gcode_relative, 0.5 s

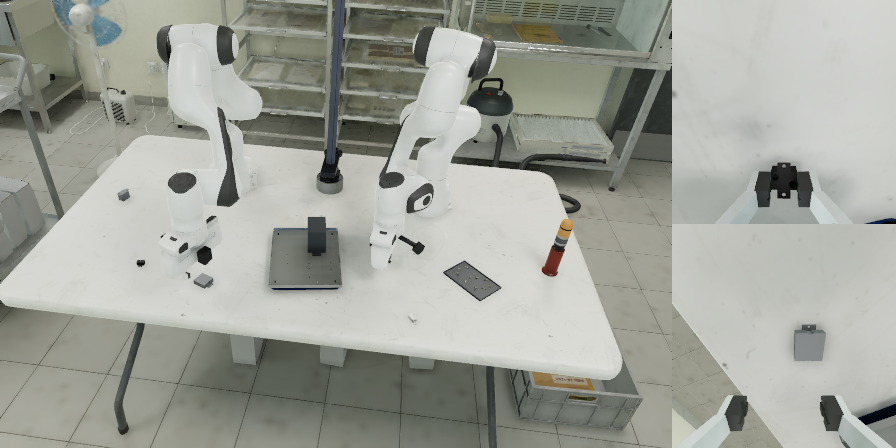R 611 -293 92, 0 0 -100, -92 40 0, 61. L 417 233 38, 0 5 -100, 97 -24 -2, 21. Camera 1648 196 1075, -80 -8 -60, -13 99 4

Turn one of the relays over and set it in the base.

T1 G91 G1 X0.1 Y0.7 Z0.0
T2 G91 G1 X-0.8 Y1.2 Z-6.3 A-23.3 B6.1 C-13.9 S16.8
